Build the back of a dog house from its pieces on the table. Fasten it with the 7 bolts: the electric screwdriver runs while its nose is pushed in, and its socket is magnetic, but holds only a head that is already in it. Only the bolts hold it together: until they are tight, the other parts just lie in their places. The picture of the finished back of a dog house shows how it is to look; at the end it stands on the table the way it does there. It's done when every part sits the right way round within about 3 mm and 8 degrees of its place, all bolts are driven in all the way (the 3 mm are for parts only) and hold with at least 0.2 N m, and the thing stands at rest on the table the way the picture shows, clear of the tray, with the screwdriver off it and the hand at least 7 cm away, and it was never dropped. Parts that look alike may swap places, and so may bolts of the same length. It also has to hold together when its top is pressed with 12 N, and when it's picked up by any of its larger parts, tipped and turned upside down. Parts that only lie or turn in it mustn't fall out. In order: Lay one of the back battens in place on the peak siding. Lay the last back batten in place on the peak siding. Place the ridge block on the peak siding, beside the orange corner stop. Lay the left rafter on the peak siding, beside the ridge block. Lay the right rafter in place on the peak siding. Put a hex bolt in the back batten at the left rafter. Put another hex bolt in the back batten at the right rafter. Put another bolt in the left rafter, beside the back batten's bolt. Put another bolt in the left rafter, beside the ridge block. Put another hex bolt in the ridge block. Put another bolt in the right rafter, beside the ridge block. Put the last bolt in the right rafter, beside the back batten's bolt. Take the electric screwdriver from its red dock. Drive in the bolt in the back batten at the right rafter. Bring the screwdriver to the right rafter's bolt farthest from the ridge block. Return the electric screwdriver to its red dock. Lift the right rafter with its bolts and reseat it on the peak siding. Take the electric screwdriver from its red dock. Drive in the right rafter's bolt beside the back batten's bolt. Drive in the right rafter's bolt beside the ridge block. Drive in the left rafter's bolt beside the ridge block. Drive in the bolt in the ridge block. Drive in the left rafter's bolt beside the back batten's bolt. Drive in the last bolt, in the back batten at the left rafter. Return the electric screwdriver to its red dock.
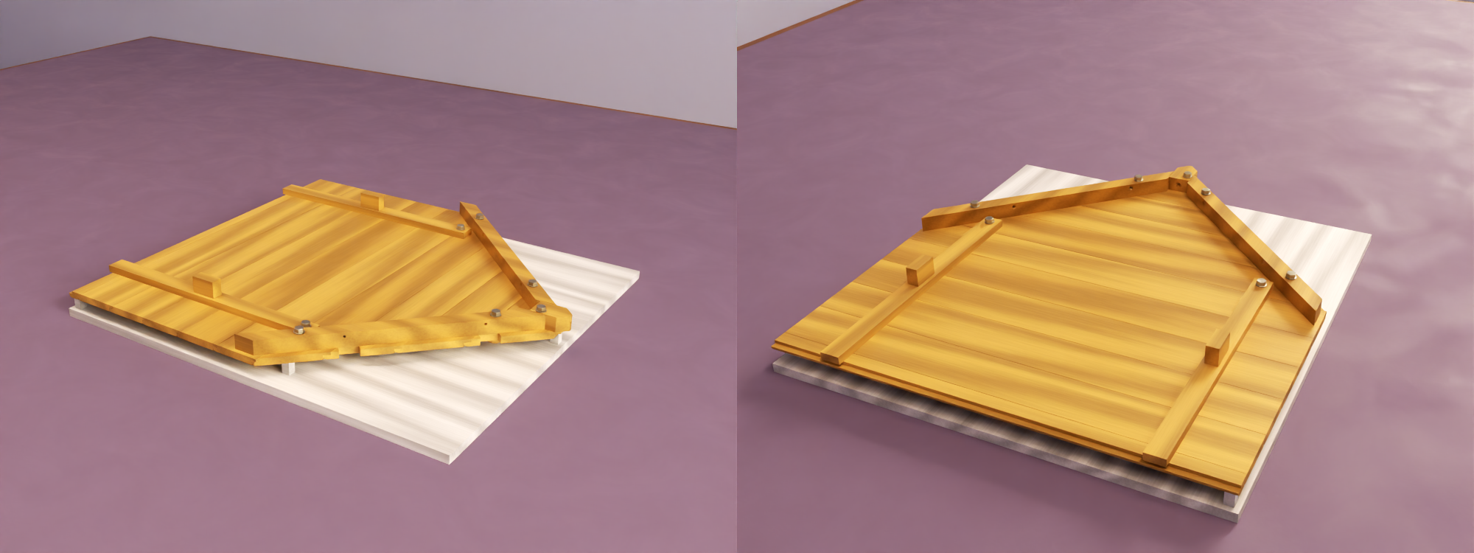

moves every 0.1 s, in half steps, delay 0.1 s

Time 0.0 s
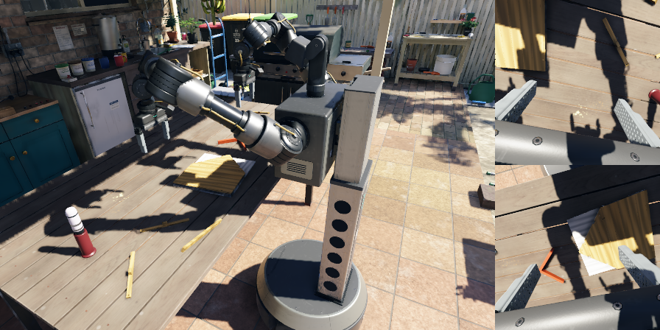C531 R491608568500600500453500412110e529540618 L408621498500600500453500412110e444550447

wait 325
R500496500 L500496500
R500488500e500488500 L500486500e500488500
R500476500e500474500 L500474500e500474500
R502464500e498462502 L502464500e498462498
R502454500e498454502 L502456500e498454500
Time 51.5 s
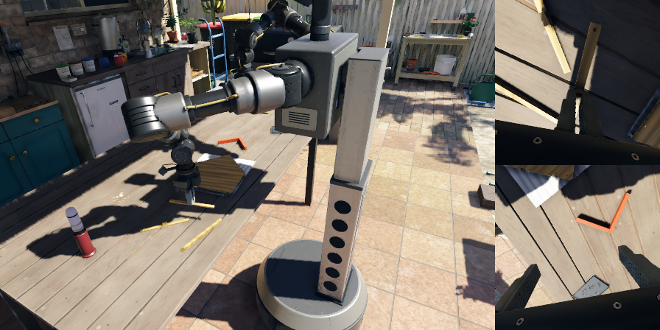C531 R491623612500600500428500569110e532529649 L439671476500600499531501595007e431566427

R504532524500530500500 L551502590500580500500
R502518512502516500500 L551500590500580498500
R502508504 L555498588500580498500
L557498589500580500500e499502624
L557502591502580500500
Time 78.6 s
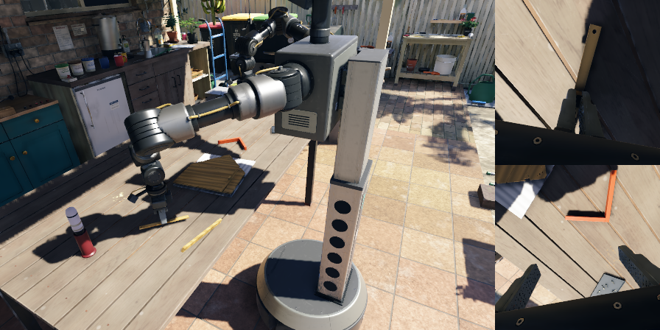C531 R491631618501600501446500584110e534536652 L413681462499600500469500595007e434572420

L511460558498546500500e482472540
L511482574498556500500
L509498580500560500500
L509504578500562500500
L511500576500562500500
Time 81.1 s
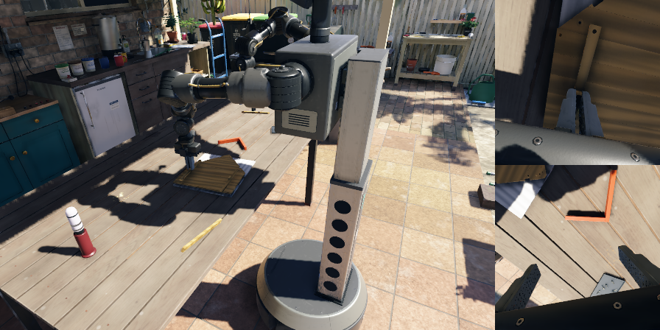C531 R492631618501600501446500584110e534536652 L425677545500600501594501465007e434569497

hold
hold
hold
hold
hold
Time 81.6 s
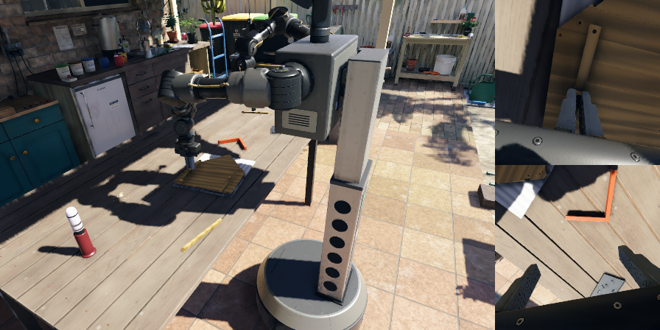C531 R492631618501600501446500584110e534536652 L425677545500600501594500465007e434569497

hold
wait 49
L498506500
L498510500
L500512500
L500512500
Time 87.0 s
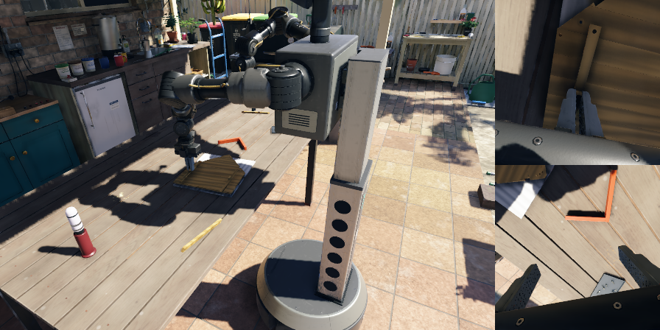C531 R492631618501600501446500584110e534536652 L425678545500600501594500465007e434570497

L502510500
L502508500
L500508500
L500508498
L500506498
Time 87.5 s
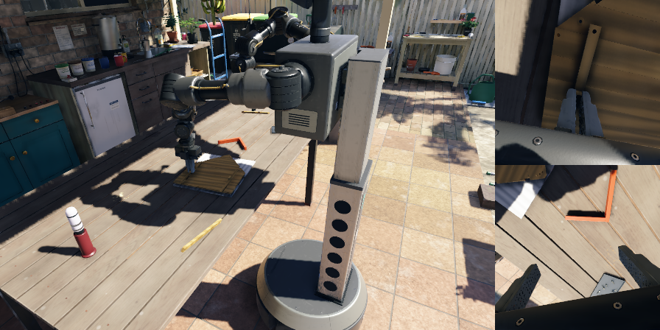C531 R492631618501600501446500584110e534536652 L425681545500600501594500465007e435572498

L500506500500500498500
hold
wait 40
L502502498
L502500498
L502498498500500500515
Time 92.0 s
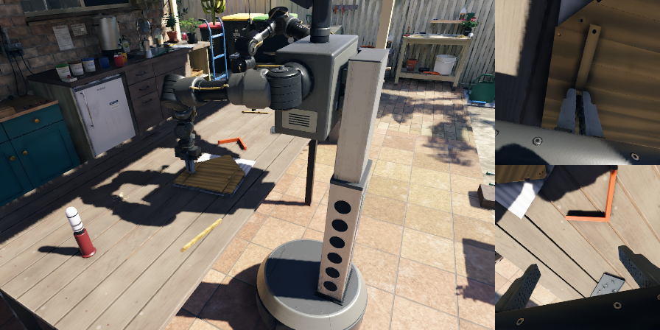C531 R492631618501600501446500584110e534536652 L425682545500600501594500465007e435572498

L502498498500500500513
hold
hold
hold
L500500500
hold
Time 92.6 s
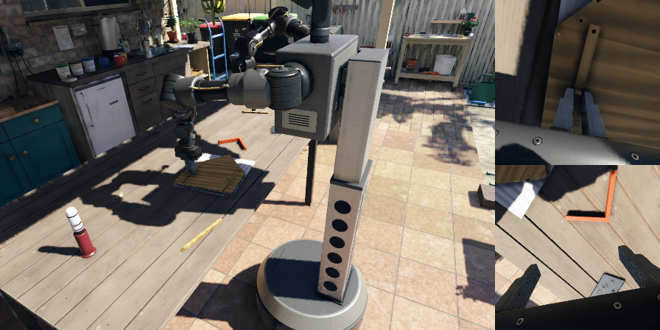C531 R492631618501600501446500584110e534536652 L425681545500600501594500465019e435572498

hold
hold
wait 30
L500490500
L500474500
L498452494500494500500
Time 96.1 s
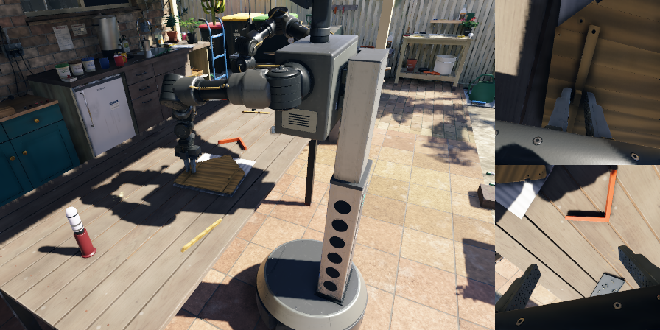C531 R492632618501600501446500584110e534536652 L425680545500600501594500465020e435572498

L498434486500486500500
L496422476500476500500
L492414464498464500500
L492414454498456498500
L496412450498452498500
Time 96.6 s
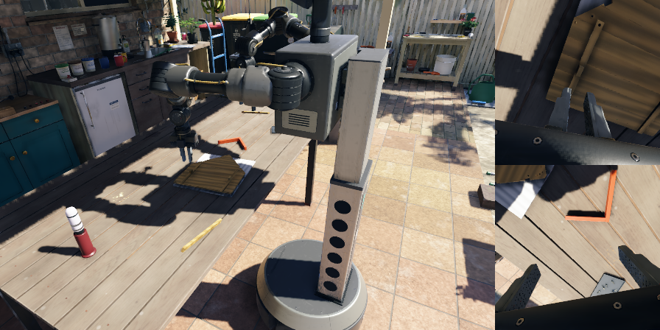C531 R492631618501600501446500584110e534536652 L423661539500600500599501486020e431560490

L498412448500450500500
L496412450500450500500
L494420454498454498500
L496430462498460498500
L498444472498468498500
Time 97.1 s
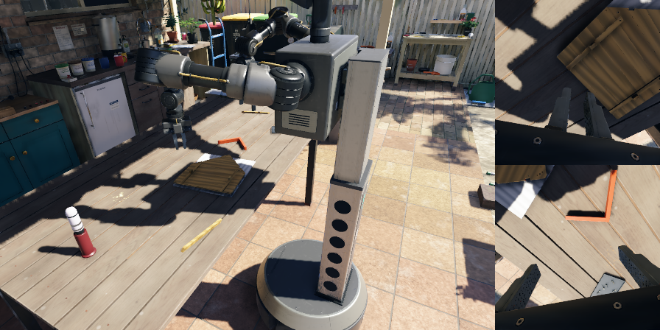C531 R492631618501600501446500584110e534536652 L422639527500600500596500528020e427546472

L500460480500478500500
L500478488500488500500
L500490494
hold
L500500500
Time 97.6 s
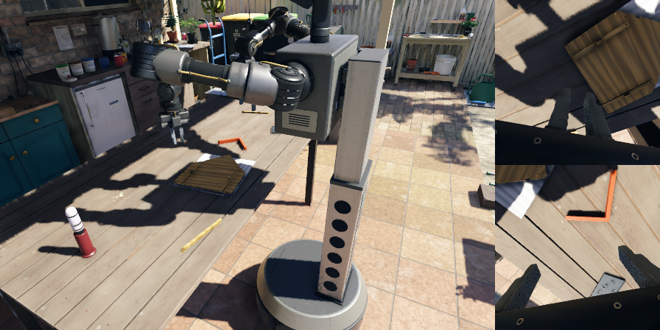C531 R492631618501600501446500584110e534536652 L422632523500600501591500541020e428541466

hold
hold
R502500500 L500500500 B500500498
R506500502500502500500 L500500506 B500500493
R512500508500504500500 L502500516500502500500 B500500485
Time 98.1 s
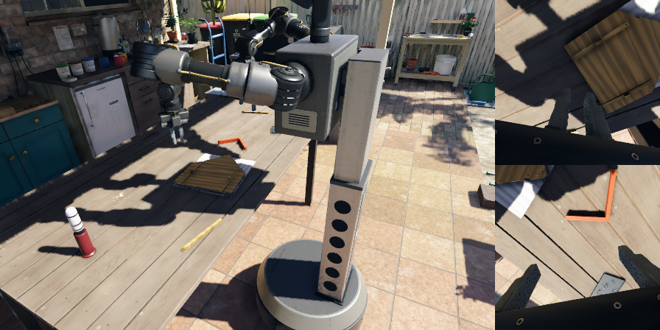C531 R492631618501600501447500585110e534536652 L422632524500600500591500541020e428541466

R520500514500506502500 L506500528500506500500 B500500478
R526500518498506502500 L508500534498506500500 B500500471
R528500518498506500500 L508498534498506500500 B500500465
R528500516500506500500 L508498532500506500500 B500500458
R526500512500506500500 L508500528500506500500 B500500453
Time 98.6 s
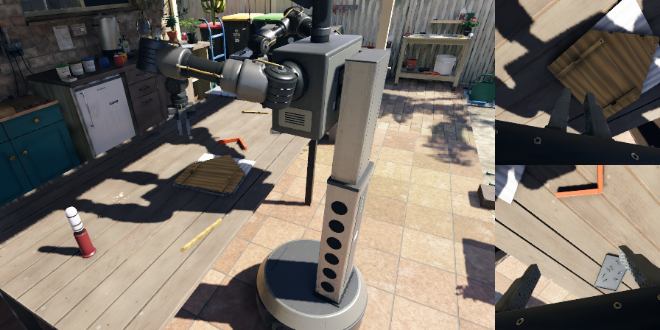C531 R510632628500600500460500592110e553536657 L426632545500600500596500527020e426541485

R524498508500506500500 L510500526500506500500 B500500447
R524498508500506500500 L510500526500506502500e512494524 B500500442
R524500508500506500500 L512498526502506502500 B500500437
R526500506500506500500 L512498524500506500500 B500500432
R524500504 L514498522500504500500 B500500428
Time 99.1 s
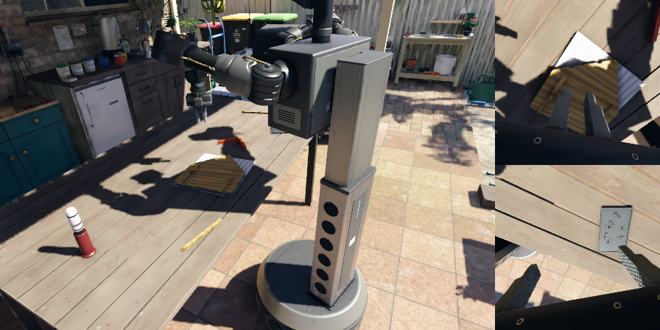C531 R543632639500600500486500599110e591537657 L441632581500600500600500500020e428540521

R520500502500504500500 L512500518500504500500 B500500423
R520500500500504500500 L514500514 B500500421
R516498498 L512498510500504500500 B500500420
R512498498500502500500 L510498508 B500500417
R510498498 L508498506 B500500416
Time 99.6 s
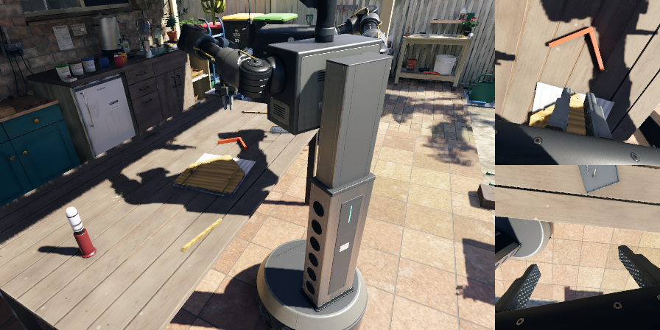C531 R587631639500600500518500598110e638538643 L471632617500600500595500468020e442541563

R508500498500502500500 L508500504502502500500 B500500415
R506500498 L506500504 B500500414
B500500415
B500500416
L496500498 B500500417
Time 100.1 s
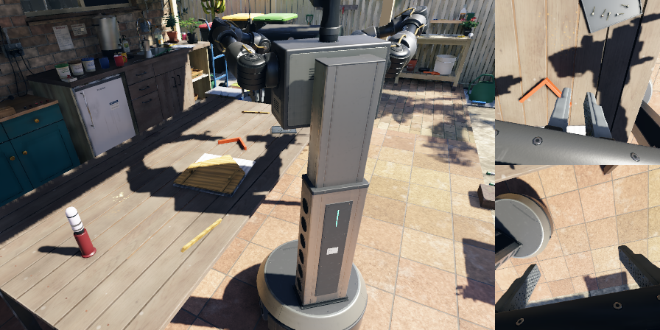C531 R628632625500600500549500587110e678538613 L512632642500600500579500439020e467541600

R496498500 L494500496 B500500419
R492500502 L492500496500498500500 B500500422
R490500506500498498500 L488498496 B500500426
R488500508 L484498498500498500500 B500500429
R488498510500496500500 L482500498500496500500 B500500434
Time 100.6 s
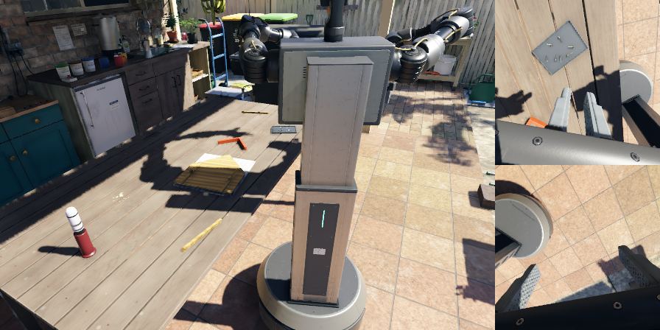C531 R659632603500600500572500570110e703538576 L552632652500600500559500419020e497541625

R486498512500496500500 L480500498 B500500437
R486500512500496500500 L480500498500496500500 B500500444
R486500514500496500500 L476500500500496500500 B500500448
R484500518500494500500 L474500500500494500500 B500500454
R484498520500494500500e484492522 L472500502500494500500 B500500460
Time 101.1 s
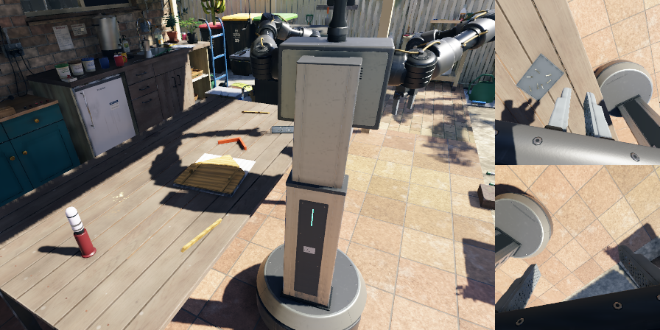C531 R674632585500600500583500555110e713538548 L578632652500600500544500410020e520541638

R484498522500494500500 L472500502500494500500 B500500467
R484498524500494500500 L468500504500494500500 B500500474
R482500524500494500500 L468500504500494500500 B500500480
R482500524500494500500 L466500504500494500500 B500500487
R482500524500494500500 L466500504500494500500 B500500494
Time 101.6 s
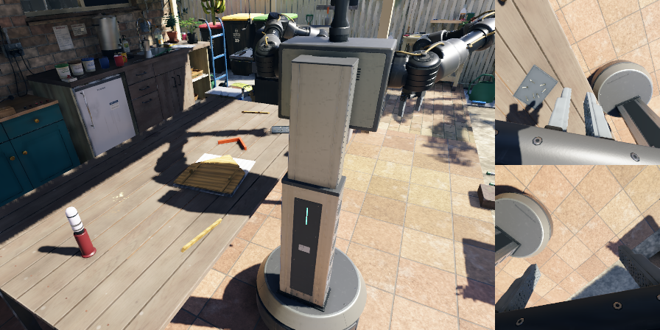C531 R678631579500600500586500551110e713536537 L585632651500600500539500408020e529541644

R482500526500494500500 L466500504500494500500 B506500499
R484500520 L472500504500494500500 B519500500
R492500516500496500500 L484502506 B533500500
R502506516 L498506510 B545500501
B553500501
